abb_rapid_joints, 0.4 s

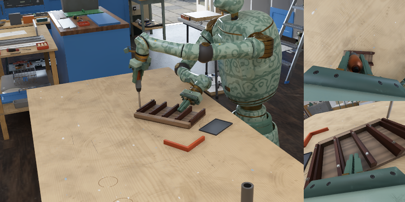R joints 60 6 -89 103 13 -88 -80, 498 126 783, 80 38 -46, 43 -90 -1, 3. L joints 106 6 -76 44 119 -102 10, 695 41 955, 16 -26 -95, -86 -50 0, 30. Torso joints 211. Base. Camera 1199 1855 1598, -28 -88 -38, -94 32 -6
T_ROB_R: MoveAbsJ [59.7,5.7,-88.6,102.6,12.5,-88.0,-79.5], vmax, fine, tool0;
T_ROB_R: g_MoveTo 3.0;
T_ROB_L: MoveAbsJ [105.8,5.9,-76.2,44.0,119.1,-101.7,9.6], vmax, fine, tool0;
T_ROB_L: g_MoveTo 30.0;
Set_torso [210.6];
Set_base [0.0,0.0,0.0];

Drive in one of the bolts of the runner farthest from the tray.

T_ROB_R: MoveAbsJ [59.7,5.6,-88.6,102.2,13.1,-87.7,-79.7], vmax, fine, tool0;
T_ROB_R: g_MoveTo 6.5;
T_ROB_L: MoveAbsJ [105.1,6.1,-76.3,44.6,118.6,-101.1,9.5], vmax, fine, tool0;
T_ROB_L: g_MoveTo 19.9;
Set_base [0.0,-0.1,0.0];
